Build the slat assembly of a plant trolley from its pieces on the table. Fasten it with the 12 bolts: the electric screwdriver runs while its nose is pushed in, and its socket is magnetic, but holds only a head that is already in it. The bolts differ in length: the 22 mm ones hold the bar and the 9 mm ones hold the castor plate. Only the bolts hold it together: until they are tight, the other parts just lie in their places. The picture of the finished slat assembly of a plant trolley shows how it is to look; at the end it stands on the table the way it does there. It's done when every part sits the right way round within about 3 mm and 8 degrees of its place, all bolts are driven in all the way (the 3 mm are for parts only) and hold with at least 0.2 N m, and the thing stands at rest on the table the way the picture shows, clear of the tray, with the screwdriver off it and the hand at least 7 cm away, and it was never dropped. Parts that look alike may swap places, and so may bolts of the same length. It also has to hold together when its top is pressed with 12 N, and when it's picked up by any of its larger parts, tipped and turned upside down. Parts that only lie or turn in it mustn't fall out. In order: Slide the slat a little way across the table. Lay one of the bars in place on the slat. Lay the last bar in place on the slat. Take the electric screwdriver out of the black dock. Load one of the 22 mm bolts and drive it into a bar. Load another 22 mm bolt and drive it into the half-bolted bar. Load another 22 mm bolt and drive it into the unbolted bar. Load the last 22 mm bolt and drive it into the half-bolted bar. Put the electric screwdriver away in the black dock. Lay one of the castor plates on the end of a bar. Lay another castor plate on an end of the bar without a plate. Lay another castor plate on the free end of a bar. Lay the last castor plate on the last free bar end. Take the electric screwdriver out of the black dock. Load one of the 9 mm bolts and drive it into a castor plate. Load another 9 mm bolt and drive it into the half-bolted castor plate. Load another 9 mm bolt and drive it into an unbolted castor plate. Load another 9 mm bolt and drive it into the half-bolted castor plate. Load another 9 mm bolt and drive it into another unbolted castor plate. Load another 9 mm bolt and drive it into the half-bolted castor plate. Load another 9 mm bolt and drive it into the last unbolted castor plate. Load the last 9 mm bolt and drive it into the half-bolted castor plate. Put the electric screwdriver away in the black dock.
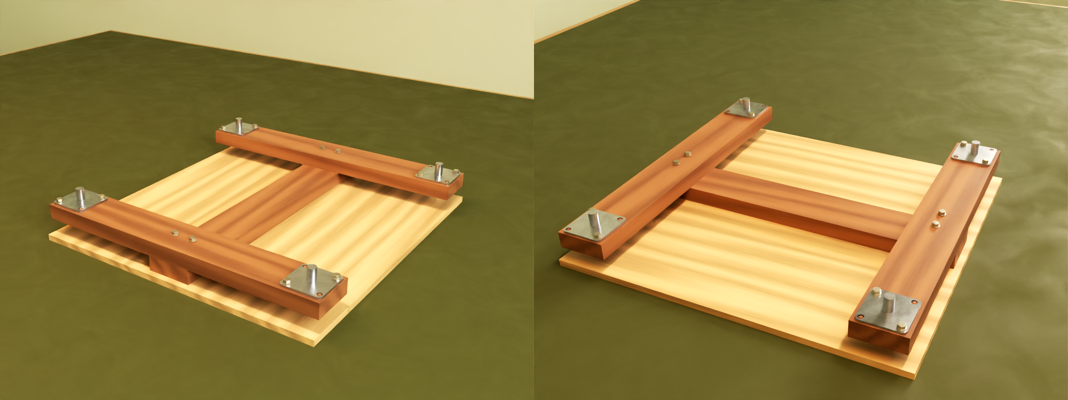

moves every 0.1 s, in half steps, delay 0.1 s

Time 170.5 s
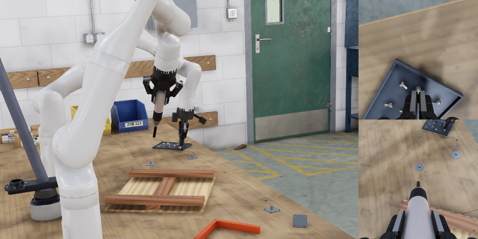C511 R481565673481582554598518507032e478473558 L497634785483599498511500401002e453514751

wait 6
L500500500
L498484499
L498462495498502499500
L492442477493510497500
L482440456485520494500
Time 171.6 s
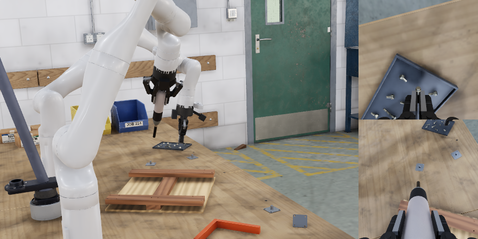C511 R481565673481582554598518507032e478473558 L497628785484599497509499400002e452512750

L471458434477530488500
L466472421472536484500
L460484412471538482500
L462484413472538480500
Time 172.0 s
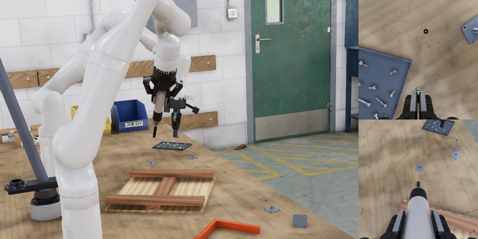C511 R481565673481582554598518507032e478473558 L490621770490598484485482403002e441501751

L462482413472538478500
L460484412473538476500
L463484411474536474500
L463484411475536472500
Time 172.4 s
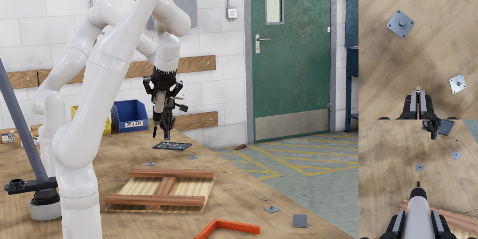C511 R481565673481582554598518507032e478473558 L481616748501594465451470418002e423492756

L463484411475536470500
L463484411476536469500
L462484413477534467500
L464486414479532467500
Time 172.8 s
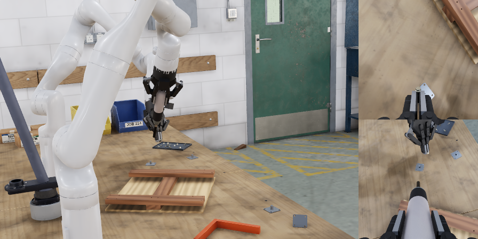C511 R481565673481582554598518507032e478473558 L473613729510585449425472440002e409490762

L470494414481528468500
L478502417485522472500
L490512435490514483500
L503518456
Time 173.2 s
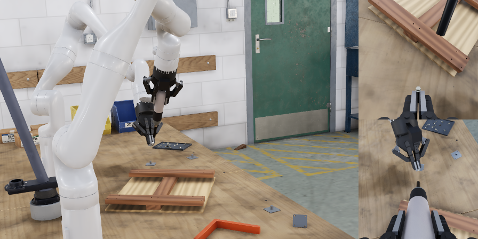C511 R481565673481582554598518507032e478473558 L468613712516577438412483456002e401495770

L505514476
hold
hold
hold
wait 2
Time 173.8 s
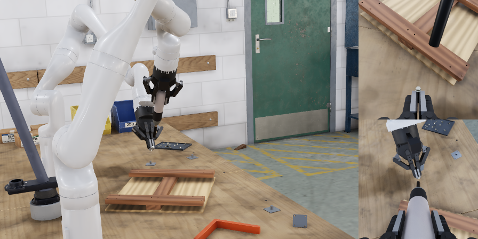C511 R481565673481582554598518507032e478473558 L469615709516577438412483457002e403496771

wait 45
R500508506
R496520516
R492528518
R492524518
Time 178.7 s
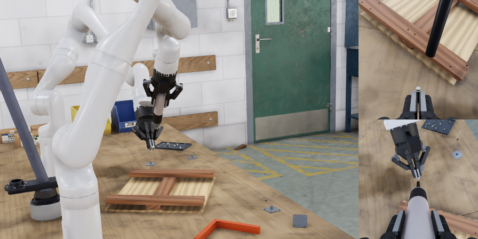C511 R481569675481582554598518508032e479474560 L469615709516577438412483457002e404496771

R494522515
R495520513
R498512510
R497506507
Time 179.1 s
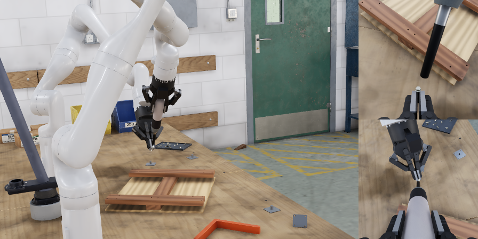C511 R480574678481582554598518507032e481476564 L469615709516577438412483457002e404496771

hold
R500500500
hold
hold
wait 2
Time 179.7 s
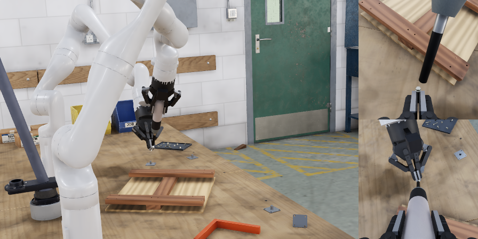C511 R479574679481582554598518507032e481477566 L469615709516577438412483457002e404496771

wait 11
L502496496
L502492490498500499500
L503490488
L500494494
L501494498
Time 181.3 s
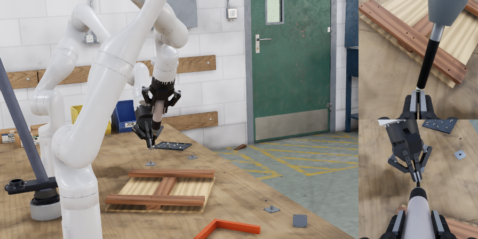C511 R479574679481582554598518507032e481477566 L469613708516576437411483457002e403495770

L499494497
L499496497501500498500
L497498497501502498500
L498498499500504494500
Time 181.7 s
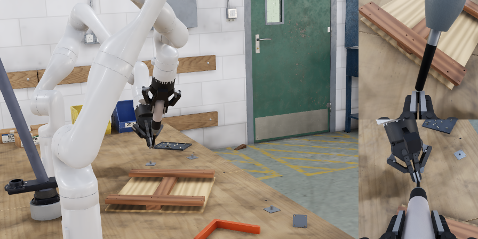C511 R479574679481582554598518507032e481477565 L469612707516576437411483457002e403495769

L498498499503508488500
R500500500505490493500 L501500498503510486500
R500500500508470480500 L503498499505512487500
R499498502512456470500 L503498499503510486500
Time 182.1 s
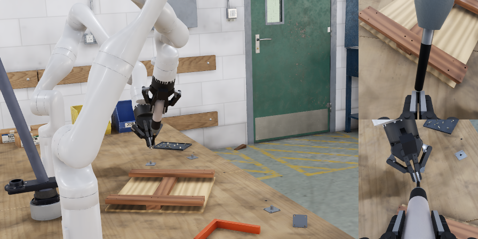C511 R479574679481582554598514514032e483477565 L469612707518576438408492462002e400495771

R499498502511450468500 L504498500503508486500
R500498500513450469500 L504500502502506490500
R500498500513450469500
R498500499513450469500
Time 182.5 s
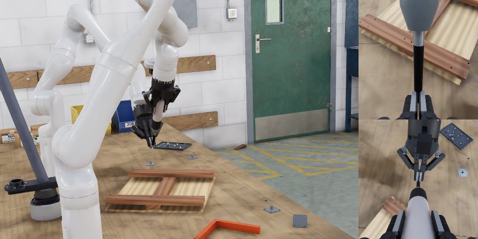C511 R479574679481582554589491545032e486479564 L469612707521576439406500467002e399496772

R500498500512450470500 L500500500
R500498500512452470500e531518493
R500498500511454472500
R498498499508468482500
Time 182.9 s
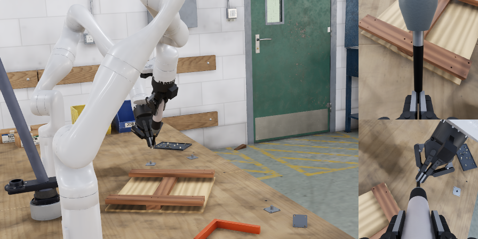C511 R479574679481582554562468571032e491482562 L469612707521576439406500467002e398496772

R500498500503494499500
R500498500499508508500
hold
hold
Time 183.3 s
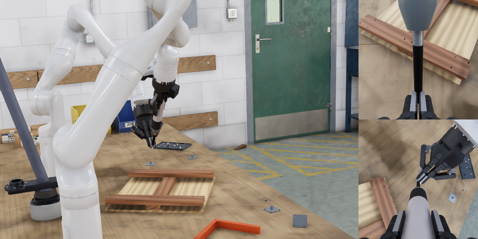C511 R479574679480582554553463576032e493483562 L469612707521576439405500467002e398496772

hold
hold
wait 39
L501502498500500500514
L501502498500500500506
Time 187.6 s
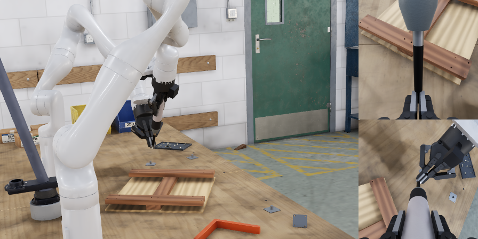C511 R479574679481582554553463576032e493483562 L469612707521576439405500467002e399496772

hold
R503498499500502500500
hold
R500498500
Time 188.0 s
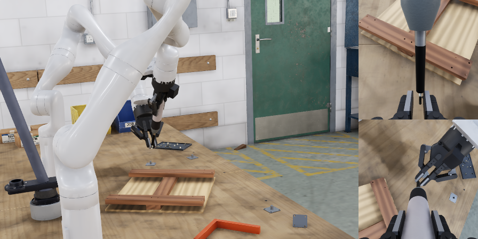C511 R479574679481582554554463576032e493483562 L470612707521576439406500467012e399496772

hold
R501494498
R502490494 L499498502
R504482491 L497496507
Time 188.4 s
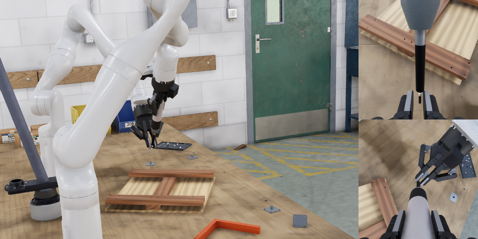C511 R479573679481582554554463576032e492482561 L469612707521576439405500467012e399496772

R504480484 L496494516
R501484470496504500500 L493492521
R497492454487508501500 L495490528503502499500
R492494434480512501500 L499496539508506497500
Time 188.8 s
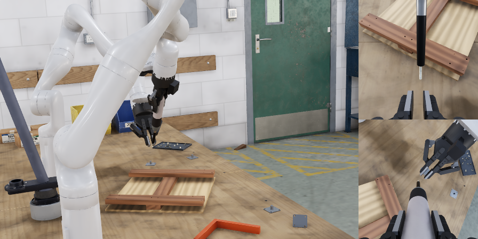C511 R479571674482584552555465576032e490480558 L468611711521576439405500467012e396496772

R490492420478514500500 L505504550516512493497
R489492411477516499500 L513510568524520488500
R490492409474516500500 L517512580529526486500
R491492407472516499500 L517512589531528487500
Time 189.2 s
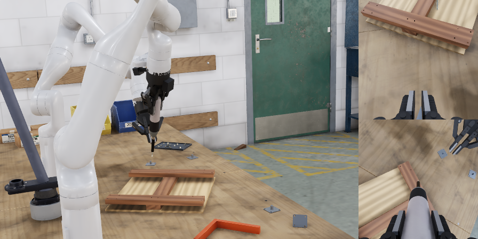C511 R477569657487591539563478574032e479473552 L470612723521583448403511479008e395494771

R491492407473518498500 L518512592532528490500
R488492409474518496500 L519512595534528490500
R488492409474518496500 L519512595534530492500
R491492407474518496500 L519512595533532494500
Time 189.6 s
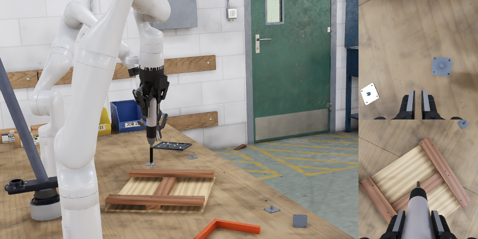C511 R474568635493598519574492567032e462466546 L474615745518592466403522507008e398493769

R492492408476520496500 L519512595533532494500
R491498412476518495500 L520512593532532496500
R493506423479514493500 L518510594533532498500
R495520450486510497500 L518512592533534498500
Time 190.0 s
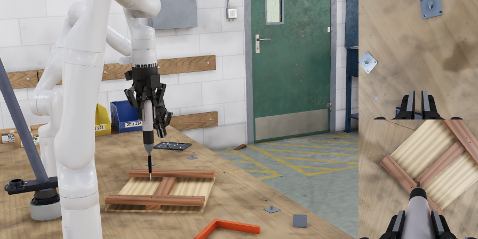C511 R472568616499600503582499558032e450463542 L478617766515598485409520536008e402494769

R498528480 L520512593532534500500
R500528494 L518512594532532502500
R501522498 L517514589531532504500
R500514500 L514532577526526504500
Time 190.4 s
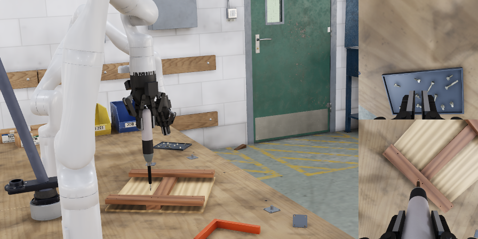C511 R472573614499600501583500556032e451463543 L481620784513599501419510558008e406496770

R500508500498500499500 L513548557520520504500
L506552533512512503500
L504542510506504500500
R499498502 L501524498
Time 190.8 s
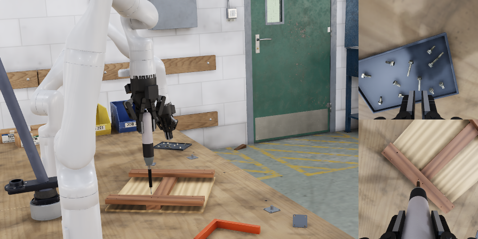C511 R472575614499600500583501556032e453464544 L483629794512599511427501569008e412502773

hold
L500500500
hold
hold
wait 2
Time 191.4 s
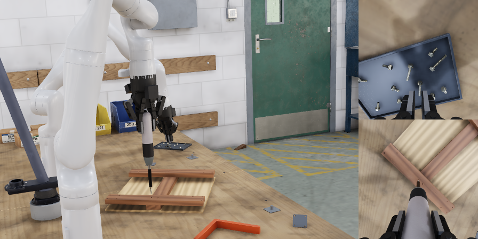C511 R472575614499600500583500556032e453464544 L483631794512599512427500568008e414503773

hold
hold
hold
hold
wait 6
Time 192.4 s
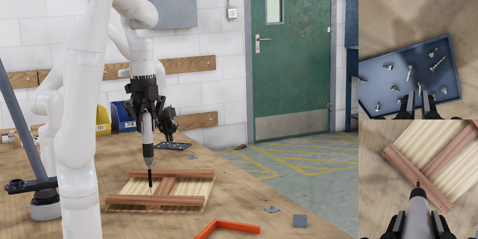C511 R472575614499600500583500556032e453464544 L483631794512599512427500568008e414503773

hold
hold
hold
hold
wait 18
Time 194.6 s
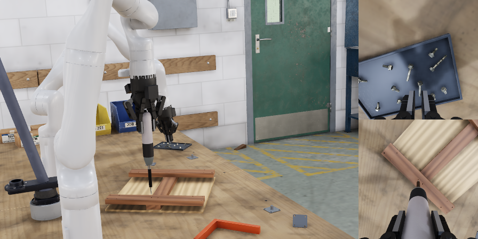C511 R472575614499600500583500556032e453464544 L483631794512599512427500568008e414503773

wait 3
R500502500 L500502500500502500500
R500508500 L499508502500504500500
R500512500 L499512502500504500500
R499508502 L499512502
